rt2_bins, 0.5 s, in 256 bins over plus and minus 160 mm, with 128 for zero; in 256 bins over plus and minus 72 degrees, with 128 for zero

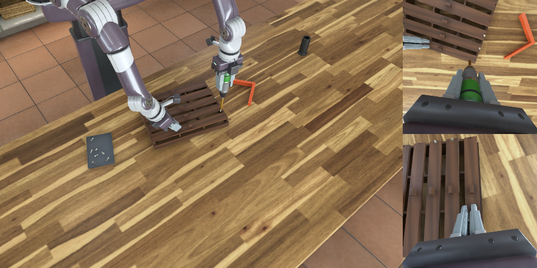R 497 53 65, 0 53 -85, 100 0 0, 8. L 528 240 216, -3 -4 -100, 0 100 -4, 33. Base. Camera 1247 -292 1022, -54 33 -77, 51 86 1

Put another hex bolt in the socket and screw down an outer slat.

0 128 128 128 128 128 128 230 130 140 119 130 126 128 251 128 128 128
